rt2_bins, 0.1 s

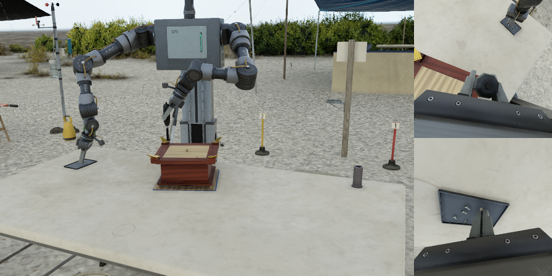R 404 -531 30, 8 -32 -94, 98 18 3, 2. L 425 -58 280, 15 -56 -81, -97 -26 0, 31. Base. Camera 2355 507 698, -95 -18 -26, -18 98 -2

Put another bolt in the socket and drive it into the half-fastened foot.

0 133 142 135 138 119 120 255 128 128 126 128 128 128 254 128 128 128
